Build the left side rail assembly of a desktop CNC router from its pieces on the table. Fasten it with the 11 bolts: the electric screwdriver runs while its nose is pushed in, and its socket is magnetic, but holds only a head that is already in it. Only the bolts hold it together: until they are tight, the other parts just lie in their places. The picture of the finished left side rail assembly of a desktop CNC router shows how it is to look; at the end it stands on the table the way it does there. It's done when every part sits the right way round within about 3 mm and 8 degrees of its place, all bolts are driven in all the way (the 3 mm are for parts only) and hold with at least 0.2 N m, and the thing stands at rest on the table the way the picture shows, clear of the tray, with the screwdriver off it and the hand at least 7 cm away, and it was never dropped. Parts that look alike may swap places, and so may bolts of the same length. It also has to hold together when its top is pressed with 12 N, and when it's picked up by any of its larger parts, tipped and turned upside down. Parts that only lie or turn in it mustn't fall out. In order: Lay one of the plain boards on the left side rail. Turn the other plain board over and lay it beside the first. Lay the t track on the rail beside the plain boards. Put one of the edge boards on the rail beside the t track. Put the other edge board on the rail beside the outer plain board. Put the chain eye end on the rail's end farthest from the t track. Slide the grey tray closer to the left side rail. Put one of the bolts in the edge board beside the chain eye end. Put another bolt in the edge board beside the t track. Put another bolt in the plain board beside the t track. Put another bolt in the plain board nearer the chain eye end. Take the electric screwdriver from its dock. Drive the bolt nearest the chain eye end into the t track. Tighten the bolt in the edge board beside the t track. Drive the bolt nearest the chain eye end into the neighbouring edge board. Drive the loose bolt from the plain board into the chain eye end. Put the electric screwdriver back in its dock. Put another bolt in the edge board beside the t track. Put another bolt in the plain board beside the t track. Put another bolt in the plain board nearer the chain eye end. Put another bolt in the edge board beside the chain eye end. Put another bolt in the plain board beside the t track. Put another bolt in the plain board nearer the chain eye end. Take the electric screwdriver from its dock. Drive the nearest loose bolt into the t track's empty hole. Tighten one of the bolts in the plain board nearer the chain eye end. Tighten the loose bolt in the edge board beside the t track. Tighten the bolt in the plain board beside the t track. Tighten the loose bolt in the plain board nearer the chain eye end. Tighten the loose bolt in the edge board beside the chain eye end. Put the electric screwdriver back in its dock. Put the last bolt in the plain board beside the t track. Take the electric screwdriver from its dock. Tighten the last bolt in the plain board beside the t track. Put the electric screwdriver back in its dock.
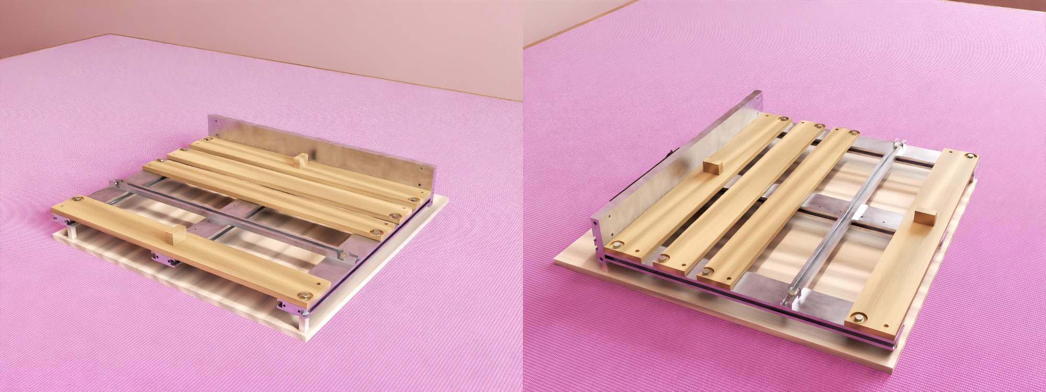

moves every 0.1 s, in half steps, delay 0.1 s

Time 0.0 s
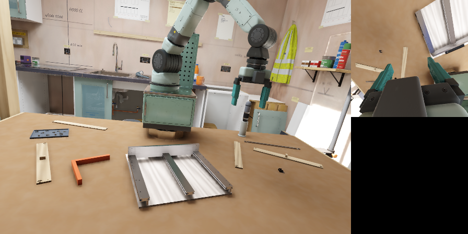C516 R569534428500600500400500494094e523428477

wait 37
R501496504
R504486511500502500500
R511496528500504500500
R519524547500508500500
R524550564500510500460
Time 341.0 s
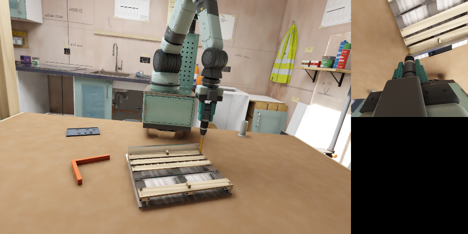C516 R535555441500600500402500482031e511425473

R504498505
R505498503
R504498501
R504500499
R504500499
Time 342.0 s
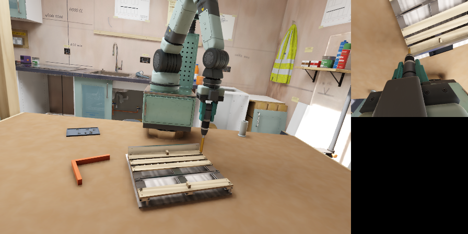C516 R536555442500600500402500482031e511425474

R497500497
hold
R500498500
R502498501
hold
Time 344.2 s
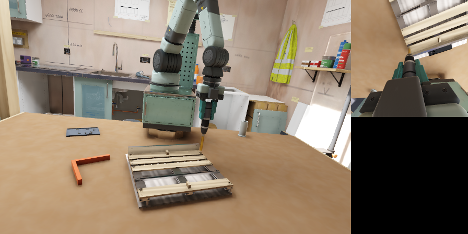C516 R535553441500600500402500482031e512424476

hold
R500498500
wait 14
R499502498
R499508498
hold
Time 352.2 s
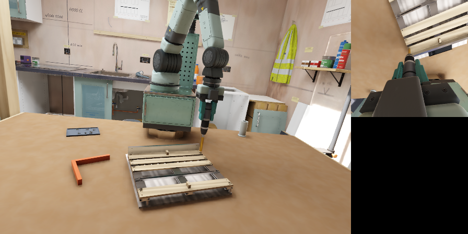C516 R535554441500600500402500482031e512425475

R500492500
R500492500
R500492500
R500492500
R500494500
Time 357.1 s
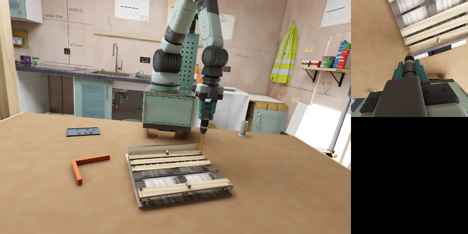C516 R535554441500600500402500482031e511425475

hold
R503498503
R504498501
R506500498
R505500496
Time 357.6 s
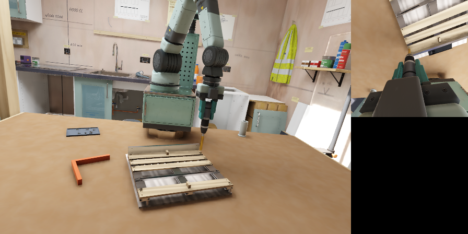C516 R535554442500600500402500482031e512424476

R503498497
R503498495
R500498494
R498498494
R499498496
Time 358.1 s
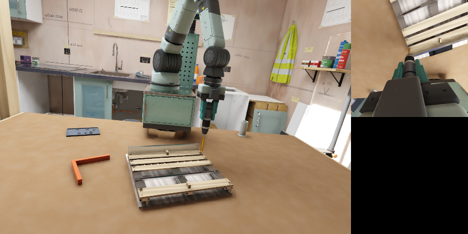C516 R536554441500600500402500482031e512425475

R497500497
R495500497
R494498500
hold
R497498503
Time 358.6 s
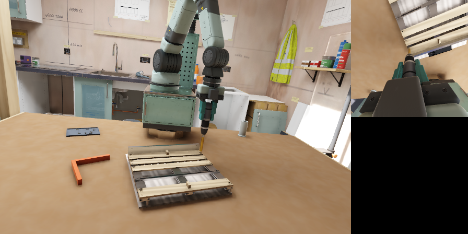C516 R535554440500600500402500482031e512425475

R497500503
R497498505
R499498504
hold
R502500501
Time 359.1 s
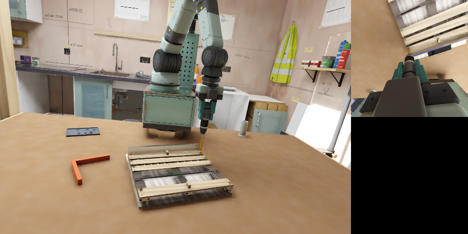C516 R535554441500600500402500482031e511425475

R504500501
R504498501
R504498499
R504498499
hold
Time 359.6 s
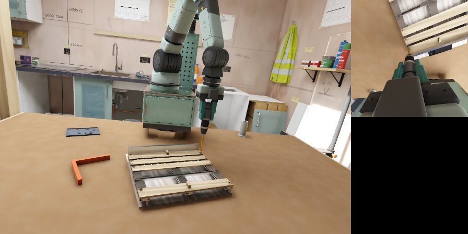C516 R535554441500600500402500482031e512425475

hold
R498500501
hold
R498498501
hold
hold
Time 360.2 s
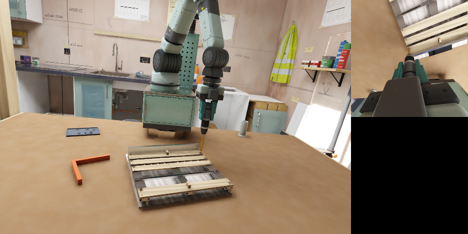C516 R535554441500600500402500482031e512425475

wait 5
R500496500
R500494500
R500492500
R500492500
R500492500
R500494500
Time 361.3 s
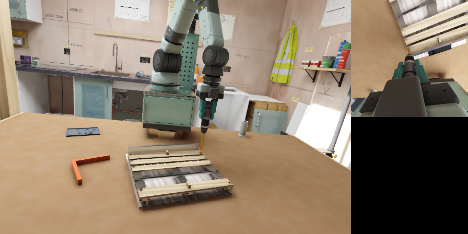C516 R535553441500600500402500482031e511424476

R500494500
R500492500
hold
hold
hold
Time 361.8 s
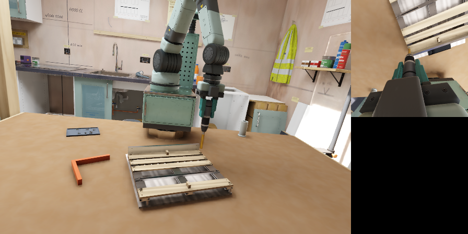C516 R535552441500600500402500482031e511424477

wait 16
R499506498
R499514498
R499508498
R500496500
R502494499
hold
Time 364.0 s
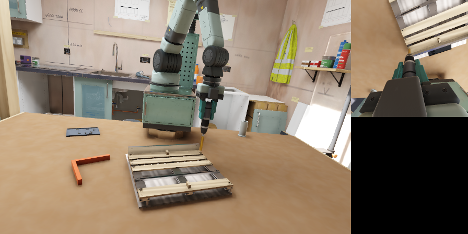C516 R535553441500600500402500482031e511424476

R500500500
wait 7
R500500500
hold
hold
hold
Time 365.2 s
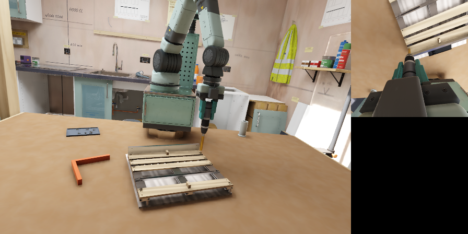C516 R535553441500600500402500482031e511425475

hold
R499498498
R499498496
R497498497
R496500499
R497498503
R497498505
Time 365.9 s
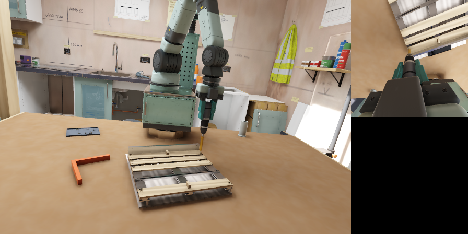C516 R535554441500600500402500482031e511425475

R499498504
R501500504
R504500505
R504498505
R505498503
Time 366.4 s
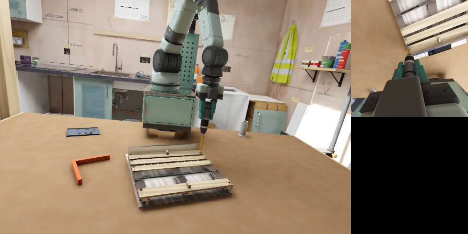C516 R535554442500600500402500482031e511424476

R506498500
R506500498
R503500497
R503498495
R502498493
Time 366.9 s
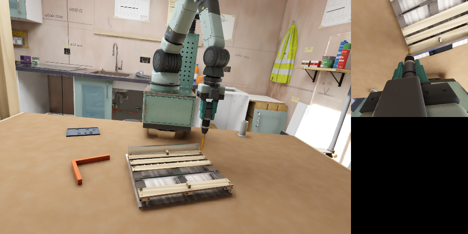C516 R536554442500600500402500482031e512425476

R500498494
R498498494
R497498497
R496500499
R496500499
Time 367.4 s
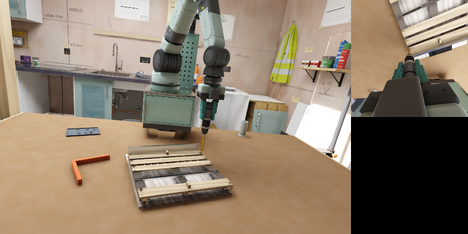C516 R536554440500600500402500482031e512425475

R496498499
R494498502
hold
R501498502
R503498503
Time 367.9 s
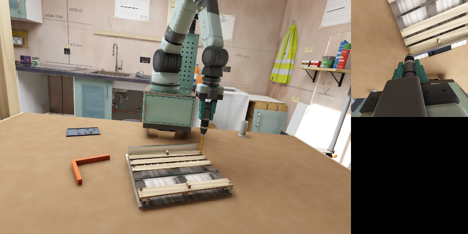C516 R535554441500600500402500482031e511425475

R504498505
R503500503
R503500503
hold
hold
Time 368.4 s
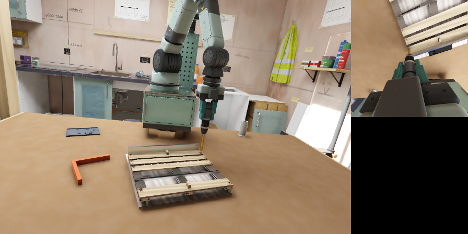C516 R536554442500600500402500482031e512425475

hold
R498498499
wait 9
R500496500
R500492500
R500492500
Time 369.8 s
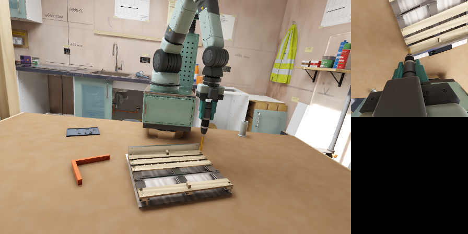C516 R535554442500600500402500482031e512425475

R500492500
R500492500
R500492500
R500492500
hold
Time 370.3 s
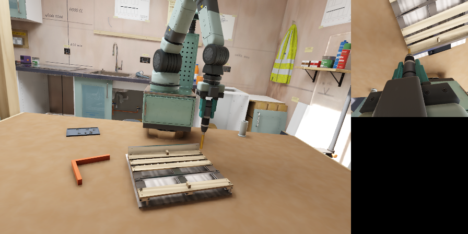C516 R535552442500600500402500482031e511424477

R499496498
hold
hold
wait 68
R500504500
R500510500
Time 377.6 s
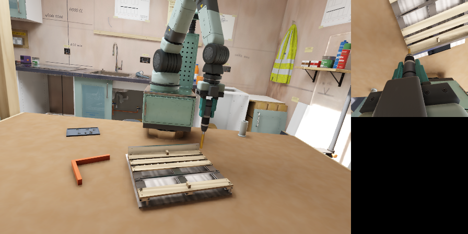C516 R535551441500600500402500482031e510423477

R500508500
hold
hold
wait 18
R500502500
R500508500
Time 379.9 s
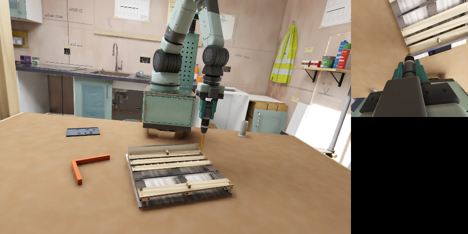C516 R535553441500600500402500482031e511424476

R500508500
R499500498
hold
R500498500
hold
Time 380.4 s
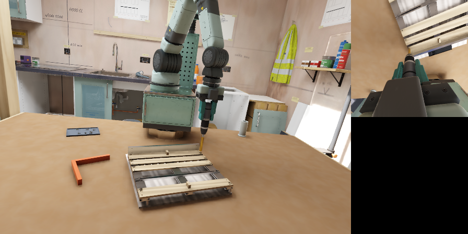C516 R535554441500600500402500482031e512425475

R500500500
R500500500
R500500500
R500500500
R500500500
R500500500
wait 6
R502500499
hold
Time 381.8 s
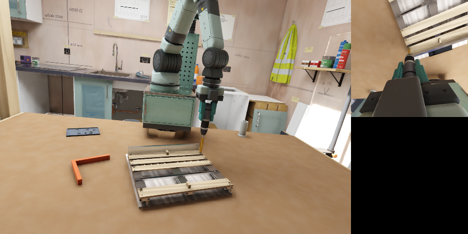C516 R535555441500600500402500482031e512425474

R504500499
R503500497
R501500496
R497500497
R496500499
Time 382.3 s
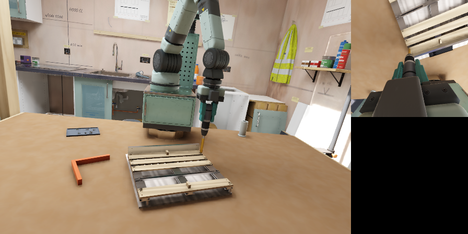C516 R536555440500600500402500482031e513426474

R496500499
R496500499
R496500501
R497500503
R497500505
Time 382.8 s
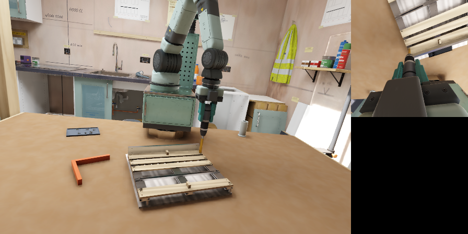C516 R535556440500600500402500482031e512426473

hold
R499500504
R501502504
R503502503
R505500503
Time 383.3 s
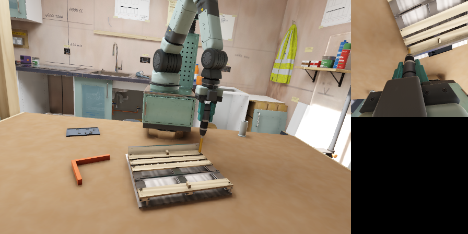C516 R534556441500600500402500482031e512425474

R505500503500500500500
R504500501
R504502499
hold
R501500498
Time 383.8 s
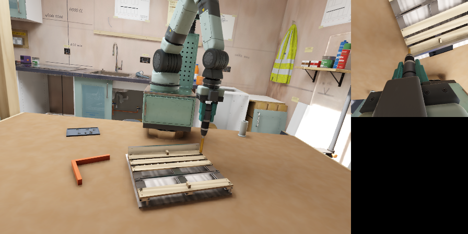C516 R536556441500600499402499482031e513426474

R501500498
R501500496
R498500499
R496500501
R496500501
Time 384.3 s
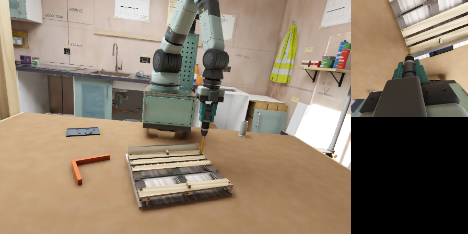C516 R536556441500600500402500482031e513426474

R494500502
hold
R494502500
R498502499
hold
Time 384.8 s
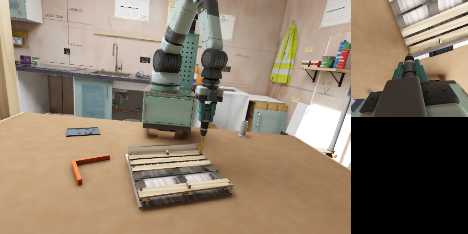C516 R535556441501600500402501482031e512425474

R500500500
hold
R500502500
hold
hold
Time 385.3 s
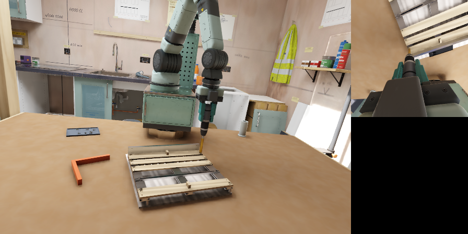C516 R535556441500600500402500482031e512426474

hold
hold
hold
Re512502505
R500502500500502500500
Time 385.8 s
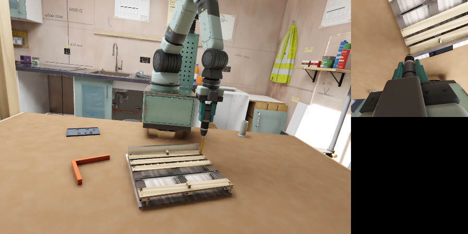C516 R535556441500600500402500482031e512426474

R502500501501516502500
R502500501501530502500
R502500499500536500500
R498502499500536500500
R498500499500536500500
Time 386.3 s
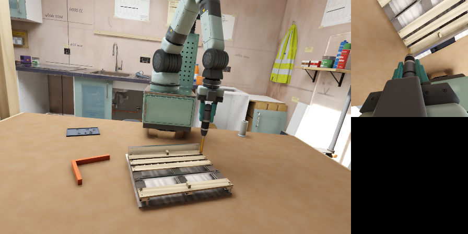C516 R536556441500600500400500504031e515426475

R496500501501536502500
R497500503501538502500
R497502503501536502500
R501502502501534502500
R501502502501536502500
